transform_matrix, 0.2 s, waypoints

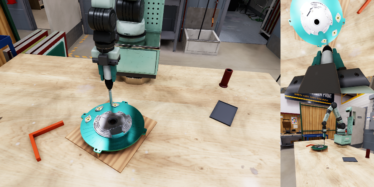R 330 -72 200, -1 1 -100, -2 -100 -1, 35. Camera 916 107 600, -78 -6 -62, -11 99 3
matrix: 1.000 -0.023 -0.005 0.330 -0.023 -1.000 0.005 -0.072 -0.006 -0.005 -1.000 0.200; gripper: 0.035

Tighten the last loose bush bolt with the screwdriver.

matrix: 1.000 -0.023 -0.007 0.329 -0.023 -1.000 0.005 -0.072 -0.007 -0.005 -1.000 0.196; gripper: 0.000
